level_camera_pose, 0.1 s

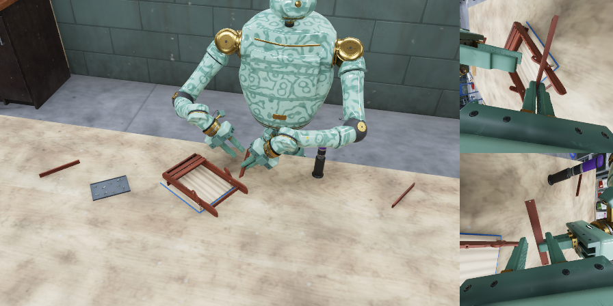R 23 1041 1239, 69 71 -16, 69 -71 -16, 34. L 54 1069 1191, -68 71 15, 70 70 -16, 5. Base. Camera 1214, 0 65 76, 100 0 0
R506760560569571484569429484034 L514767548432571515570570484005 B500500500

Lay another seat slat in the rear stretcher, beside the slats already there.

R509763559569571484569429484030 L514767548432571515570570484000
